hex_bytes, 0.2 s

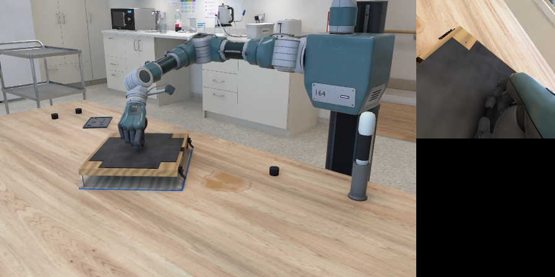R -209 416 1113, 0 100 -2, -5 -2 -100, 6, tips 17 32 106, 18 61 107, 6 45 63, -10 43 56, -22 42 51. Base. Camera 472, 0 32 95, 100 1 0

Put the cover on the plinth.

800800800800800800E588017E480A80081C802800800800800800800800800800800800800
